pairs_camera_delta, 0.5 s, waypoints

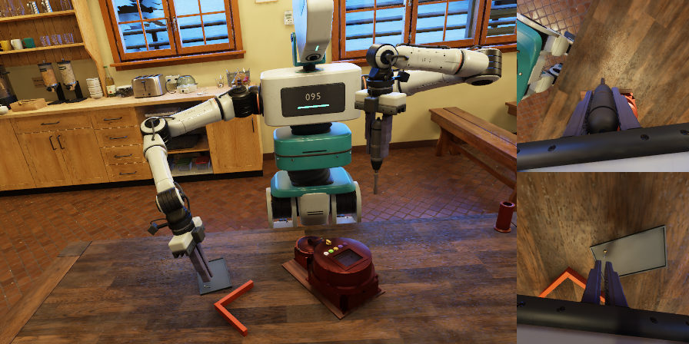R -151 306 1015, 34 88 33, 20 -41 89, 7. L 337 -59 977, 10 91 40, 59 27 -76, 35. Base. Camera 718, -10 -91 -40

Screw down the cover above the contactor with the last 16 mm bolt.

R: position x=+3 y=+30 z=+14 rotation rx=+0.1 ry=+0.2 rz=+0.6 grip=+1 | L: position x=+0 y=-1 z=+0 grip=-35 | base forward=+0 left=+0 turn_left=+0.0
